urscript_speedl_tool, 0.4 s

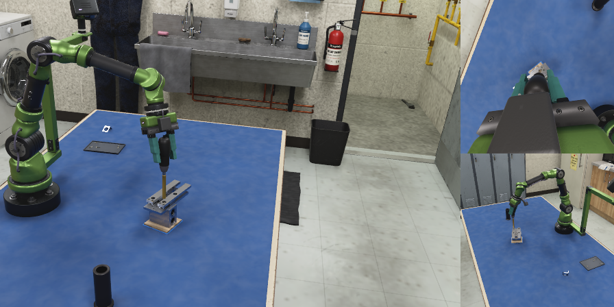R -152 583 1198, 21 94 -28, -82 1 -57, 40. Camera 832, 3 42 91, 100 -6 0

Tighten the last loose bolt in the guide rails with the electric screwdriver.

speedl(in_tool([-0.010, -0.002, 0.022, 0.00, 0.00, 0.00]), a=5)
rq_move(174)
